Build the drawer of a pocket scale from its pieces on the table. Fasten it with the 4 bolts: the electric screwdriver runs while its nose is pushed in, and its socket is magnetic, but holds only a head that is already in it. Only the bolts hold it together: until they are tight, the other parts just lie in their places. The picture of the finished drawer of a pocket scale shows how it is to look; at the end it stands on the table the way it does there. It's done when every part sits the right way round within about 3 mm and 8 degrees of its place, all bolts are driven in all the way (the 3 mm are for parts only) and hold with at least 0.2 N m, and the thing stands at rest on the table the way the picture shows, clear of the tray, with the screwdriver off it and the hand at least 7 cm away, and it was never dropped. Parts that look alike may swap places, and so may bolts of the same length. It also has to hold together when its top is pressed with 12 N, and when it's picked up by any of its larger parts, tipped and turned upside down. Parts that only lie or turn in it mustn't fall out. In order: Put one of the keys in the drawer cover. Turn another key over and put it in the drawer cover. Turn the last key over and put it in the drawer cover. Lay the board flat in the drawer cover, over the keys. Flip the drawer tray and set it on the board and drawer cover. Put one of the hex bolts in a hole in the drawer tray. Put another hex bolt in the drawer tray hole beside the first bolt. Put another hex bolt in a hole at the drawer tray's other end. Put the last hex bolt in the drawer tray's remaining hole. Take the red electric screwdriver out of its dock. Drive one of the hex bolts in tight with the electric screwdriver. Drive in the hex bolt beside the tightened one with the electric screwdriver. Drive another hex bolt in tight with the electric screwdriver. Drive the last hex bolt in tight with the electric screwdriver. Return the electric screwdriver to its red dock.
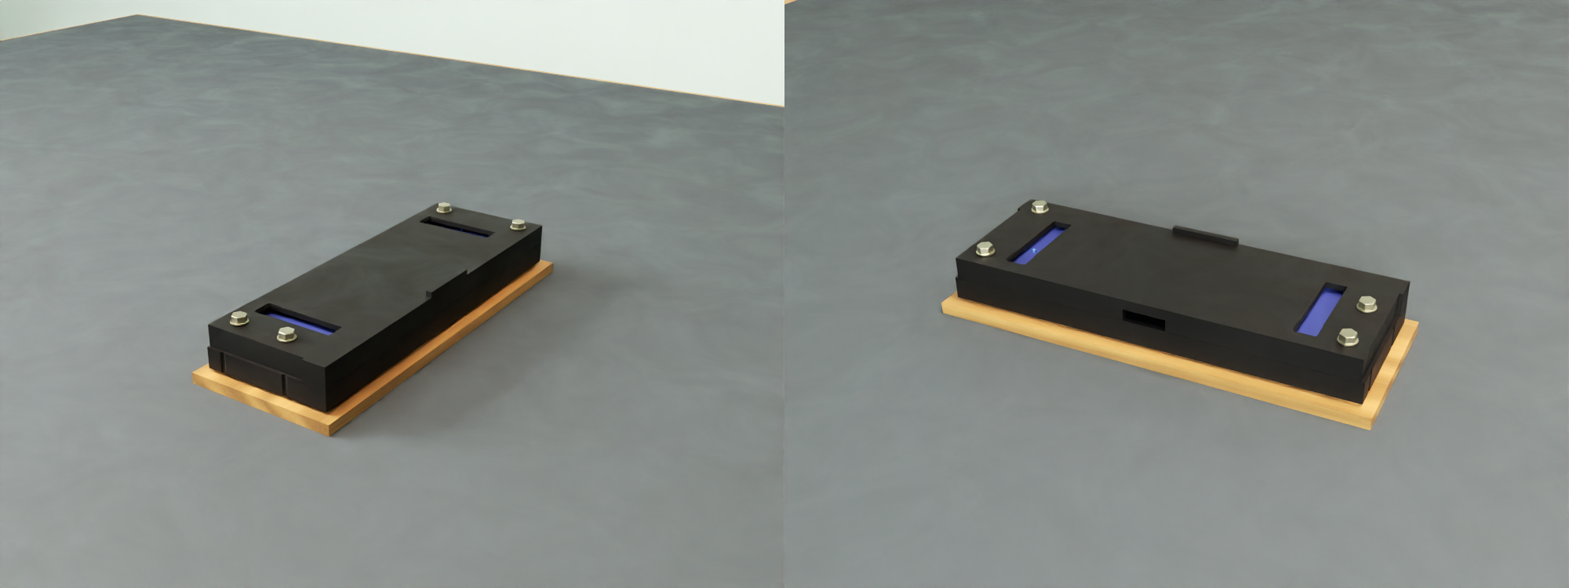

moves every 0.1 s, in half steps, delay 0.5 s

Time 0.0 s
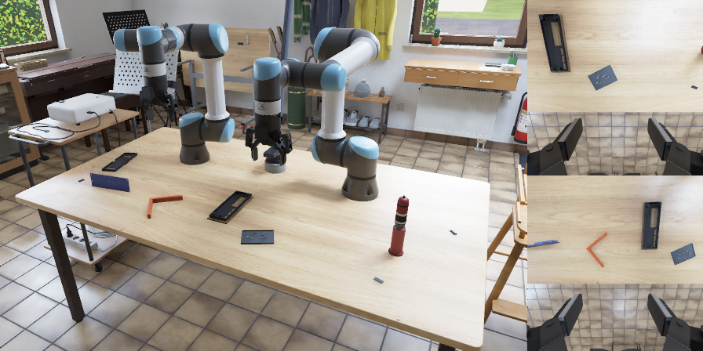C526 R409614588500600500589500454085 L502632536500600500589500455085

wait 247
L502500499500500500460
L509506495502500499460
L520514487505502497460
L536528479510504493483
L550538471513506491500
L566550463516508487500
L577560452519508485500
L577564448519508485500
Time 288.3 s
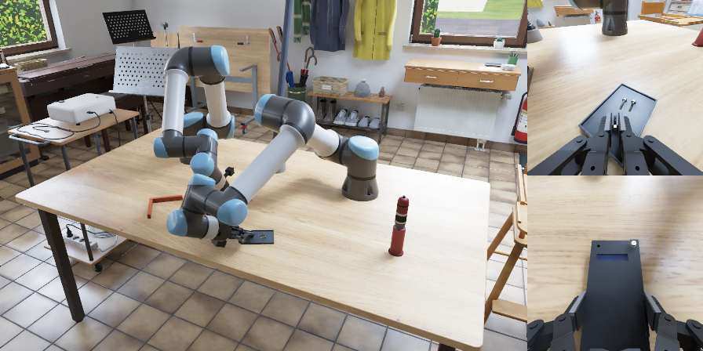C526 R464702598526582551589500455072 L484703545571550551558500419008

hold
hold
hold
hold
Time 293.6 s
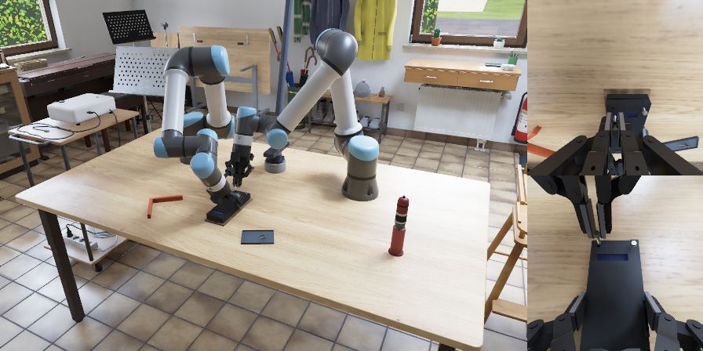C526 R464702598526582552589500455072 L469692619484594469589500455008

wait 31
L497506504501500502500
L498514508500500504500
L498514505
hold
L500500500
hold
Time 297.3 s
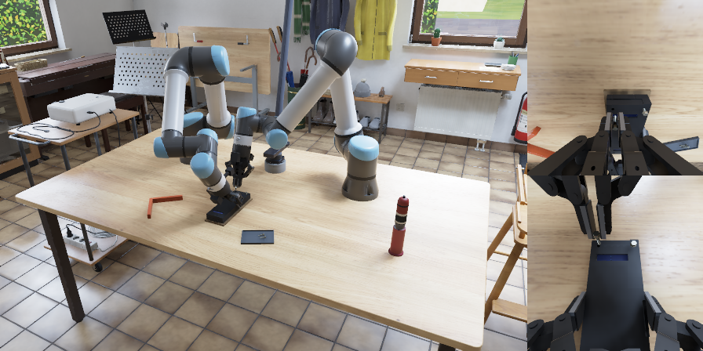C526 R464702598526582552589500455072 L469692619484594469589500455008

hold
hold
hold
hold
hold
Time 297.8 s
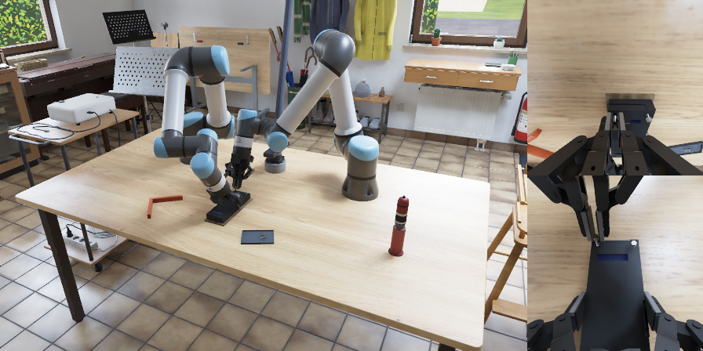C526 R464702598526582552589500455072 L469694620483593469589501455008

L500502500
L500504500
L500504500
hold
L500504500
hold
L500500500
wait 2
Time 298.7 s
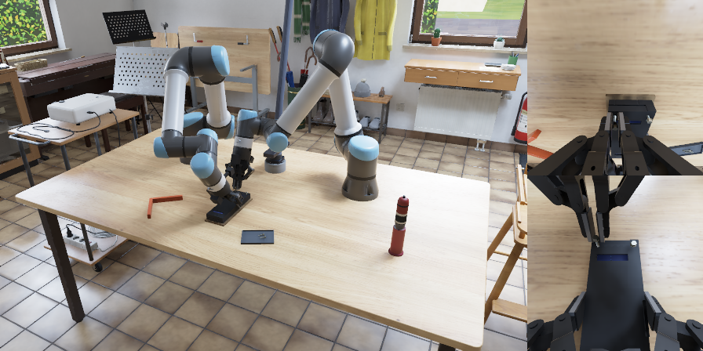C526 R464702598526582552589500455072 L469695620483593469589502455008

hold
hold
hold
hold
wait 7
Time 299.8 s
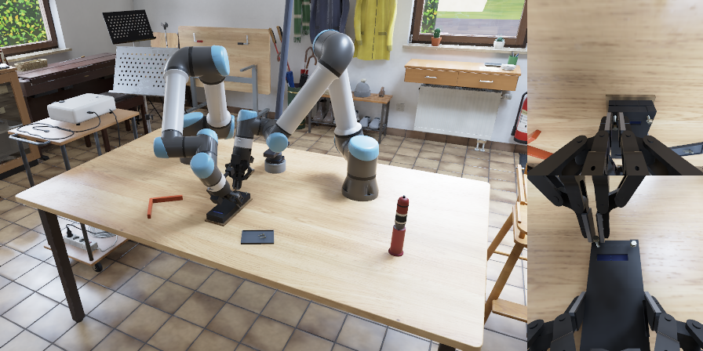C526 R464702598526582552589500455072 L469695620483593469589501455008

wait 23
L500498500
L500496500501500502500
L500496500
L500498500501500502500
hold
hold
hold
hold
hold
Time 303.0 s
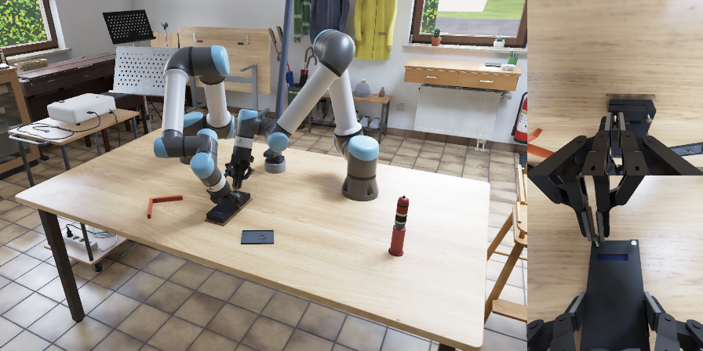C526 R464702598526582552589500455072 L469695620482593469589503455008

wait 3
L500502500
L500504500
L500504500
L500504500
L498506501
L500500500
L498496501
hold
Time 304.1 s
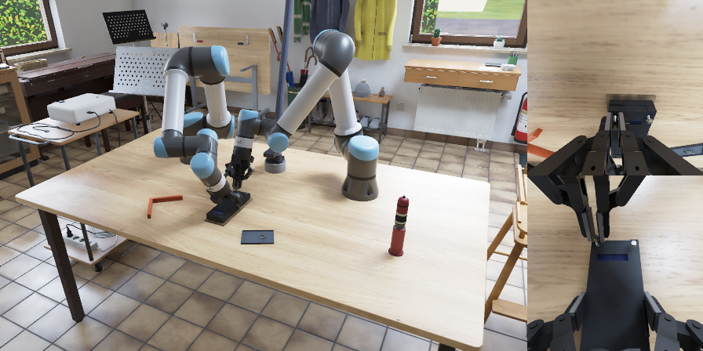C526 R464702598526582552589500455072 L469695620482593469589503455008

hold
hold
hold
hold
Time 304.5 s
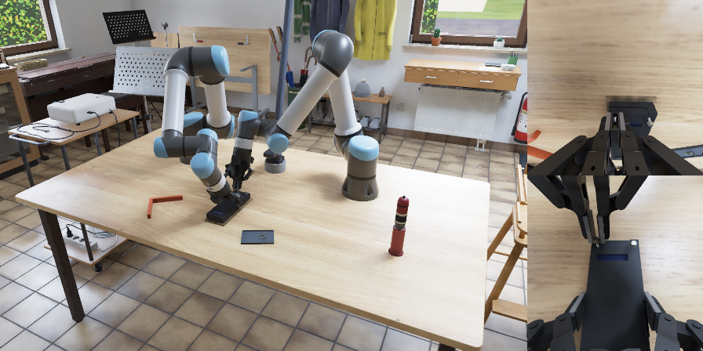C526 R464702598526582552589500455072 L469695620481593469589503455008

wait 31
L500498500499500498500
L500496500498500496500
hold
hold
hold
hold
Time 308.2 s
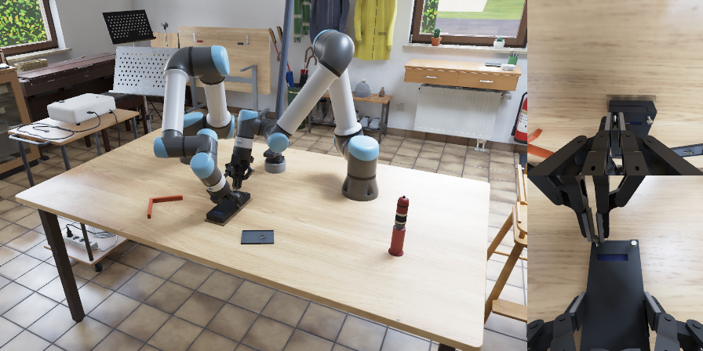C526 R464702598526582552589500455072 L468695620482593469589503455008

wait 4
L502500499
L502502499
L500504500
L500504500
L500504500
L500504500
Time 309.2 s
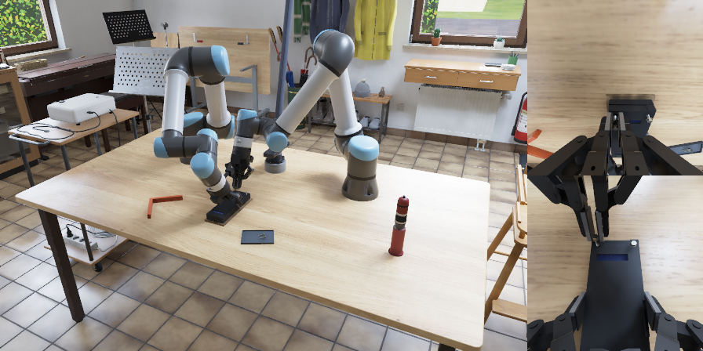C526 R464702598526582552589500455072 L468695620483593468589501455008

L500506500
hold
L500504500
L500504500
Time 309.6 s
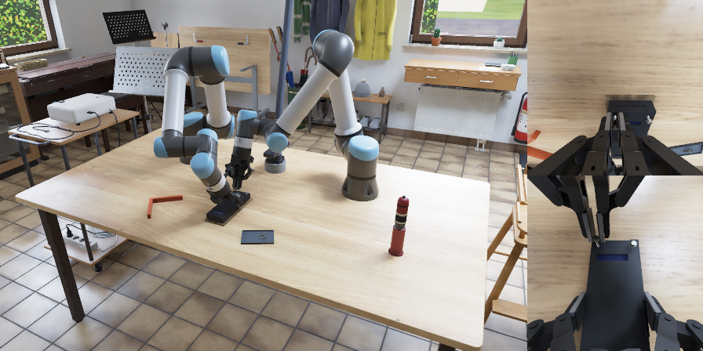C526 R464702598526582552589500455072 L469695620483593468589501455008

hold
hold
hold
hold
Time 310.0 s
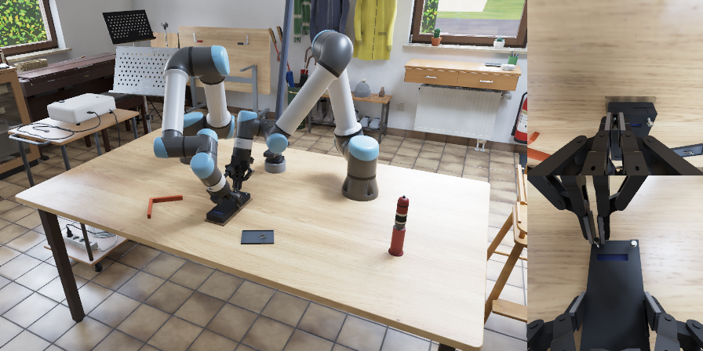C526 R464702598526582552589500455072 L469696620483593468589501455008

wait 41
R500500500500500500514 L500500500500500500515
L500500500500500500514
hold
hold
R500498500 L500498500
R500490500 L500492500
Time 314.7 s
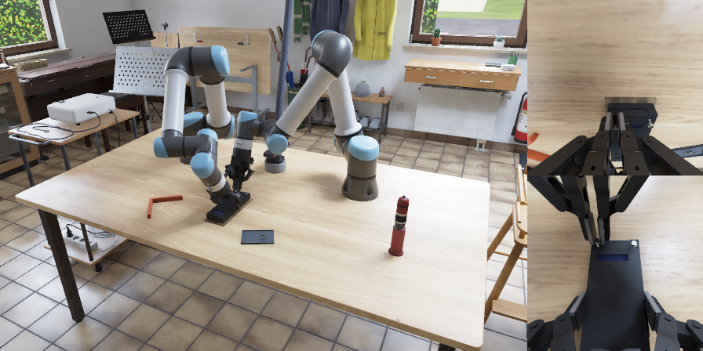C526 R464702598526582552589500455072 L469697620483593468589501455008

R498480501 L502484499
R499470498 L505478493501504497500
R496464500500496500500 L509476482503508496503
R489464506500490500500 L513474464504514495503
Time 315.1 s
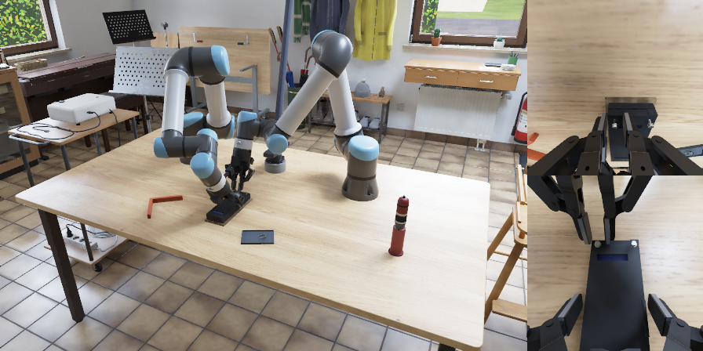C526 R464702598526582552589500455086 L469697620483593468589501455022

R479470511500482500500 L519482447505520493495
R467480515500474500500 L528488429506526490500
R459490517503468501500 L534496419506530490500
R456496519503464501500 L534502414506532490500
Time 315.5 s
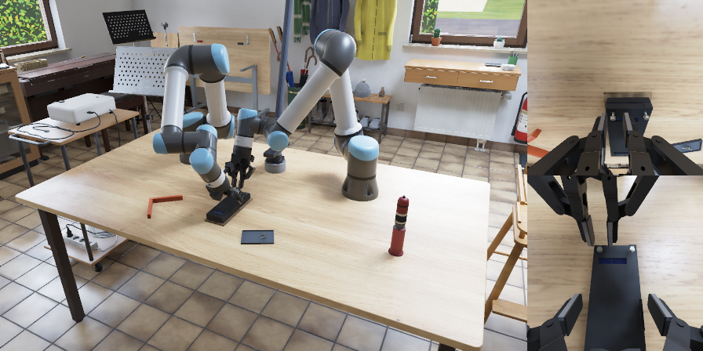C526 R464696598526582552590500456086 L470692618483594470588500452025

R456500519500462500500 L533504412508532489500
R454500520500462500500 L537504412507532487500
R454500520501462502500 L537502412507532487500
R454500520501462502500 L536502415505532488500
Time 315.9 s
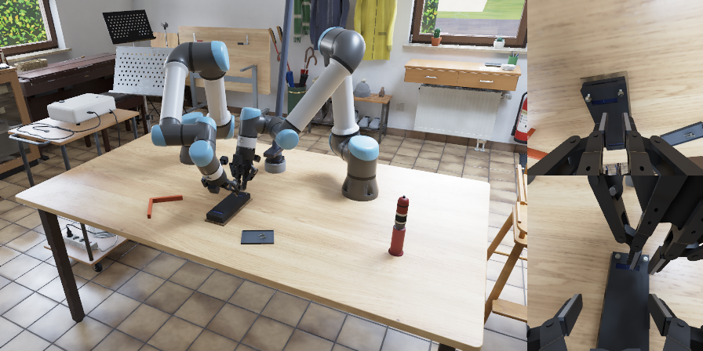C526 R457692601516582555596499473086 L475690604484596477577498437020

R451500519501462502500 L535502413506534490500
R449498520499460503500 L534500410508534489500
R449498520499460503500 L531500409507532487500
R451500519499462503500 L530502412505532488500
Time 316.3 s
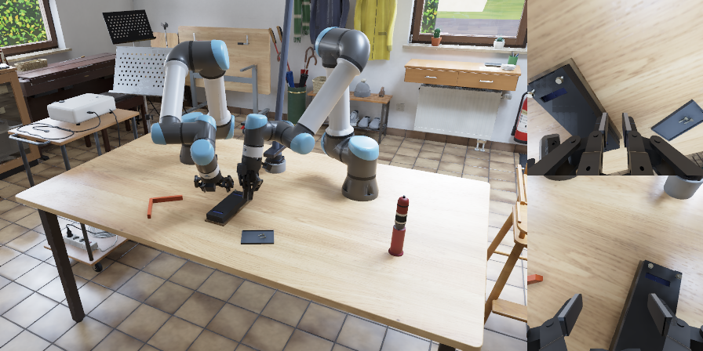C526 R447691606501582558600499500086 L483690585487598486559496419020

R451502519500462500500 L529506421505530488500
R454500520500462500500 L524512435506526490500
R454498520499462503500 L520518449503520494500
R456498519499462503500 L516524467502512495500
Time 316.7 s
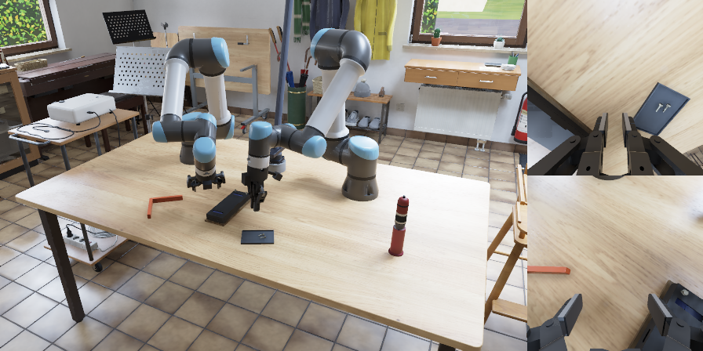C526 R437691610484582555596499529086 L490690566493600495537498407020

R454498520498460501500 L509526479500508496500
R452500521498460501500 L502522492
R453502518499462503500 L500514500
R456502515499462503500 L500506500
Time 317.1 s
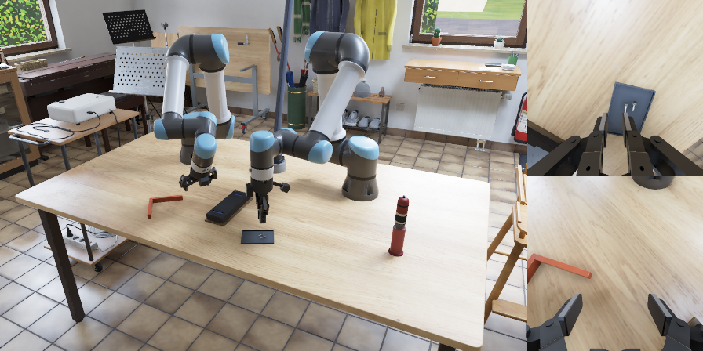C526 R428691614472582550586499551086 L495692552498600500519500402020

R463500511498462501500 L500502500
R476500506498462501500
R493500499499462503500
R510500490501460502500
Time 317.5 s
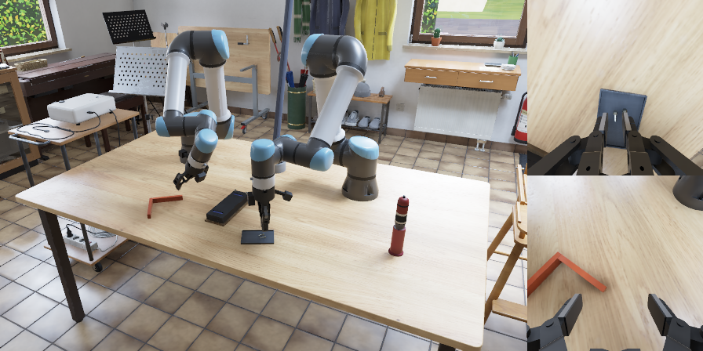C526 R417691618458582539568499573086 L497697548500600501514501401020

R525498482500462500500
R534500479498464501500
R541500476498462501500
R544500477500462500500
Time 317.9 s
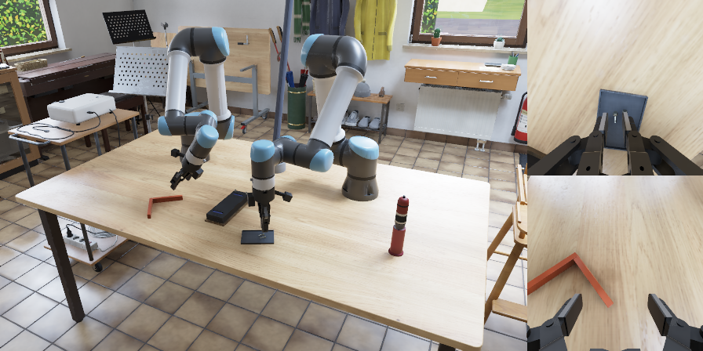C526 R410691620449582526545499589086 L497698548500600500514500401020

R544500477499462498500
R543502475499462498500
R543502475500462500500
R545502474498464501500
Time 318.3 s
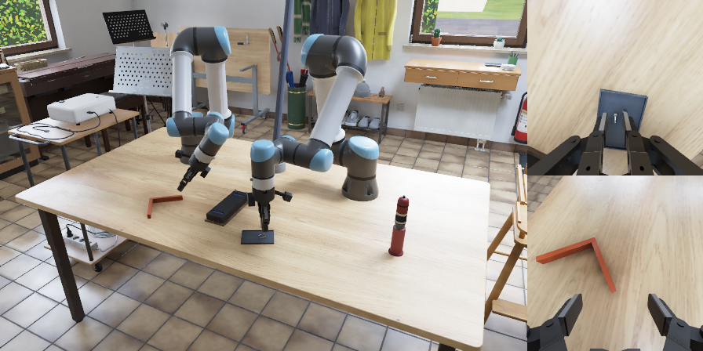C526 R418691615443581509514499599086 L497698548500600500514500401020

R547500473497462499500
R545498474499462498500
R543498475499464498500
R545500474500462500500
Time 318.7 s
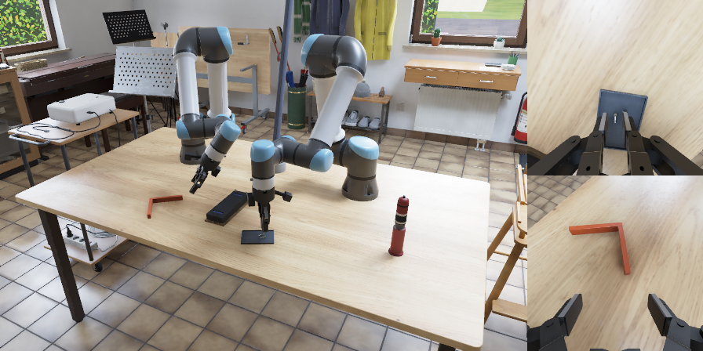C526 R426691610443582495489499599086 L497698548500600500514500401020

R545500474500462500500
R545502474499462498500
R543502475499462498500
R545502474499462498500
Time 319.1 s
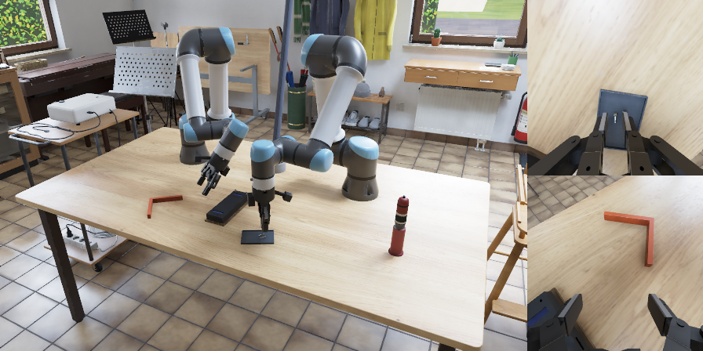C526 R437691604447582477459499591086 L497698548500600500514500401020

R547500473497462499500
R542502473497464499500
R539502475499466498500
R533504480499470498500
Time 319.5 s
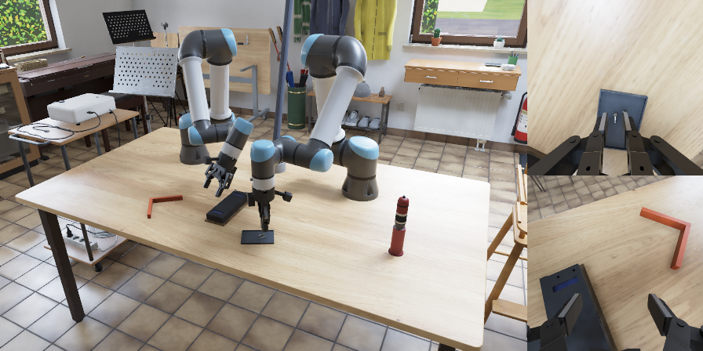C526 R447691598456582463435499576086 L497698548500600500514500401020

R524506485500478500500
R513508491500486500500
R509506495
R504504498499498498500
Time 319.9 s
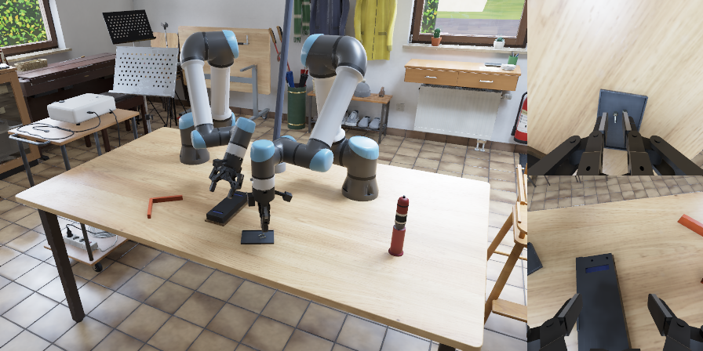C526 R456691592468582452417499555086 L497698548500600500514500401020

hold
hold
hold
hold
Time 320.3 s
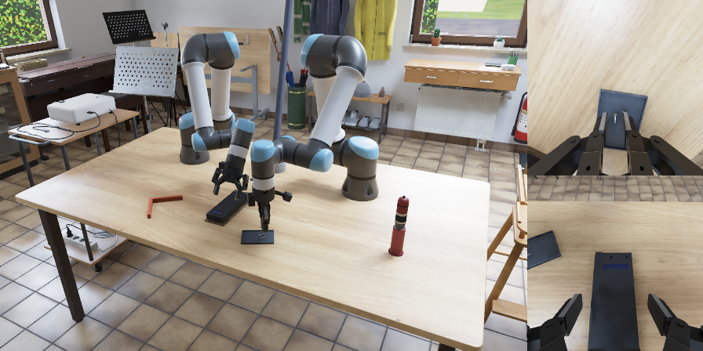C526 R460692590473582449411499546086 L497698548500600500514500401020

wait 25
L500500500500498500500
L500500500499494503500
L500500500499490503500
L501500502500482504500
L501500502499474507500
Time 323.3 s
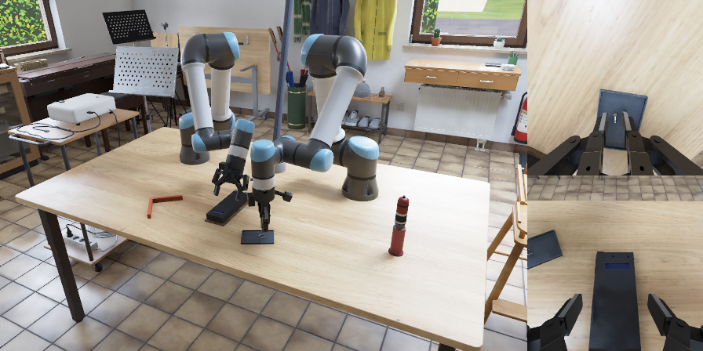C526 R460692590474582449411500545086 L497698548500600500514500401020

L500498500498470510500
L500498500498468510500
L500500500498466510500
L498500501500464509500
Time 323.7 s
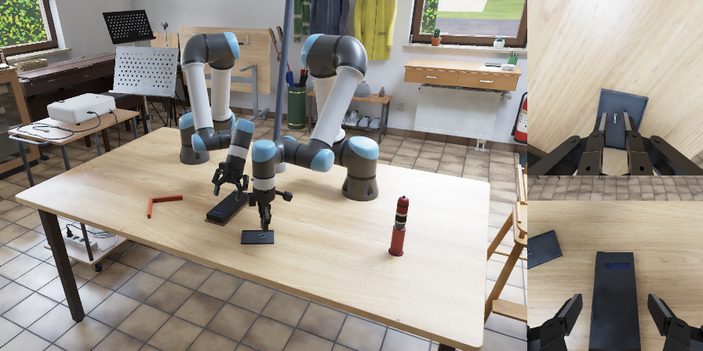C526 R460692590474582449411500545086 L497698549498600500522500403020

L501500502501464511500
L500500500501464511500
L500500500501466511500
L500500500501466511500
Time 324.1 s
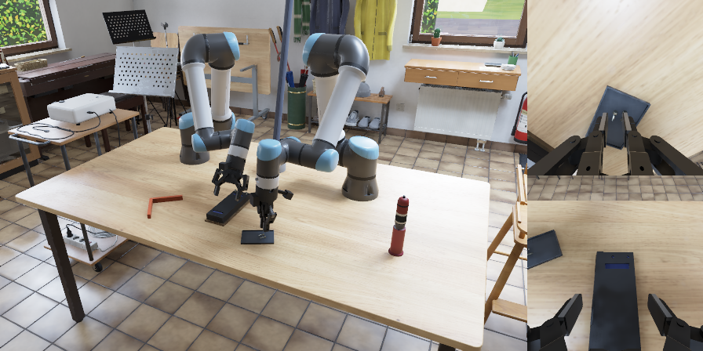C526 R460692590474582449411500545086 L497698549491600497545502411020

L503500501501466511500
L503500501502466512500
L502500499502466512500
L503500501504466512500
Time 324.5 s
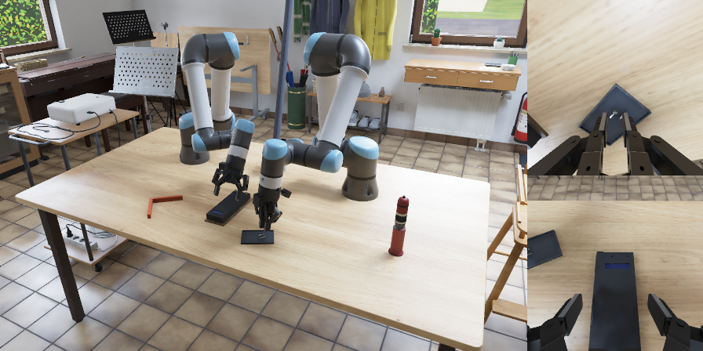C526 R460692590474582449411500545086 L497698549486599496565506424020

L501500502505466513500
L501500502505466513500
L500500500505466513500
L500502500507466512500
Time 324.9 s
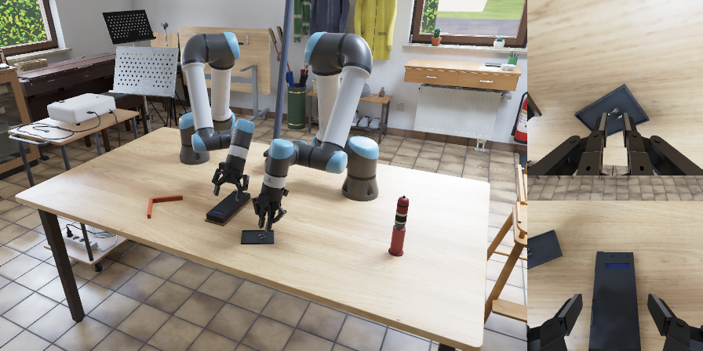C526 R460692590474582449411500545086 L497698549478597491583514447020

L500502500507468512500
L500500500507468512500
L500500500508466514500
L502500499508468514500
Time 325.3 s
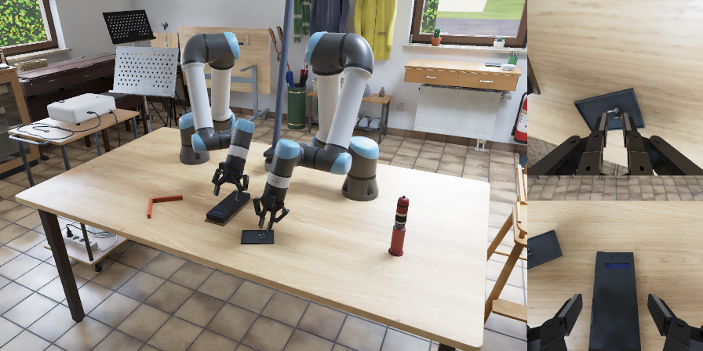C526 R460692590474582449411500545086 L498697549471595488592524470020

L502500499508468514500
L500500500508468516500
L501500502508468516500
L501500502508468516500
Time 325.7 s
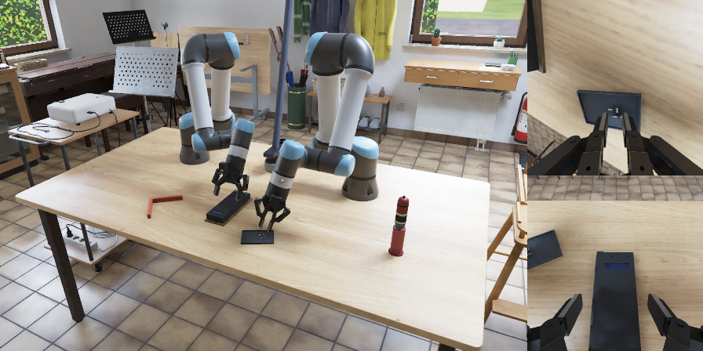C526 R460692590474582449411500545086 L498698549466593486594533493020

L500500500510468515500
L500500500511470517500
L500500500511470517500
L500500500511470517500
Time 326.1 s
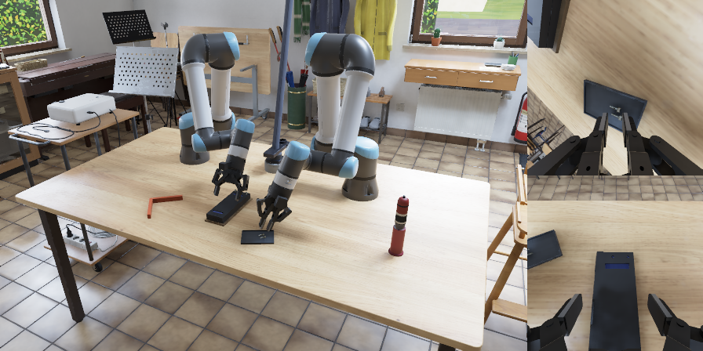C526 R460692590474582449411500545086 L498697549459590482588544521020

L498500501511470517500
L500500500511470517500
L500500500512470518500
L500500500512470518500
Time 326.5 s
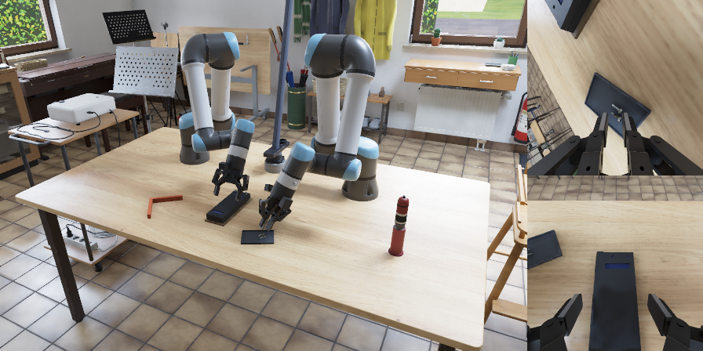C526 R460692590474582449411500545086 L498697549454586479574551544020

L501502502514472518500
L501500502515472519500
L500500500515472519500
L500500500515472519500
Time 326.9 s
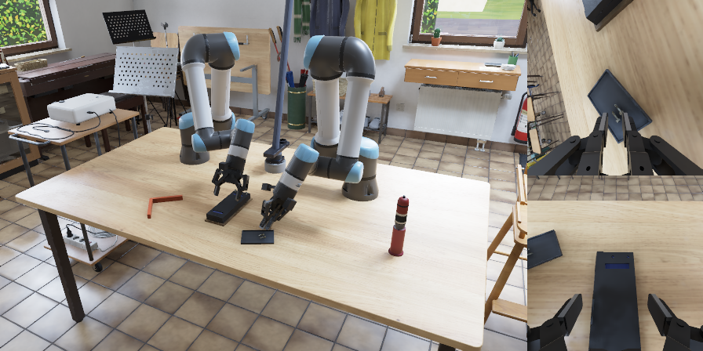C526 R460692590474582449411500545086 L498697549448582475555554564020

L500500500515474519500
L500500500515474519500
L502500499515474519500
L503502501516474521500
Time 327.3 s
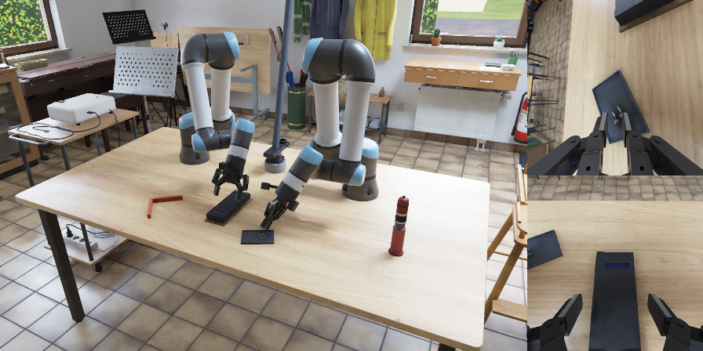C526 R460692590474582449411500545086 L498697549443577471532552579020

L501502502516474521500
L500500500516476521500
L500500500518476522500
L501500502518476522500
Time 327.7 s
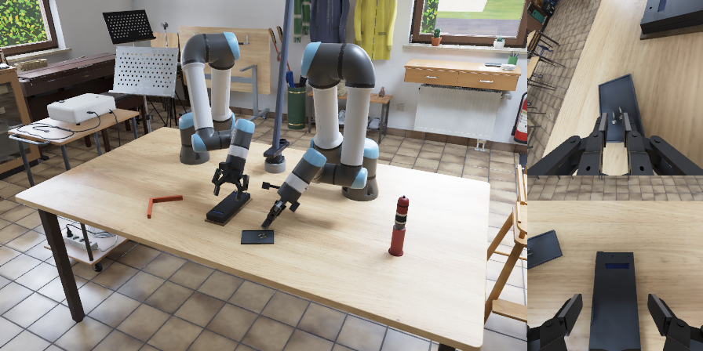C526 R460692590474582449411500545086 L498697549439573468510547588020

L501500502518476522500
L500500500518478522500
L502502499518478522500
L502500499518480522500
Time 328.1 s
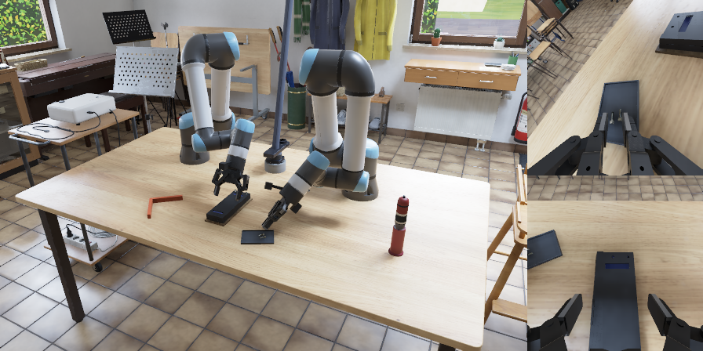C526 R460692590474582449411500545086 L499697550435567465486535593020

L500500500515482519500
L500500500513486516500
L500500500508490511500
L500502500506494506500
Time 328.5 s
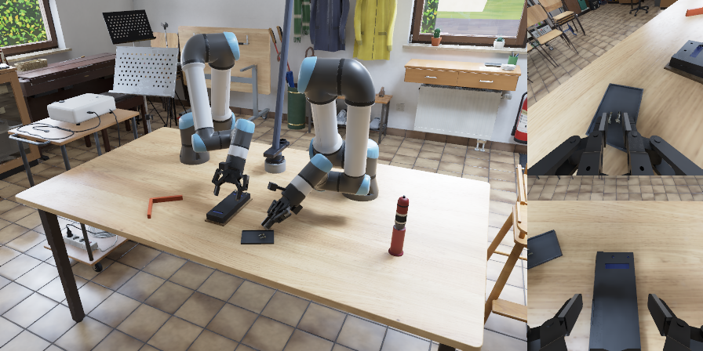C526 R460692590474582449411500545086 L499697550431561462463515592020

L498502501
hold
hold
hold
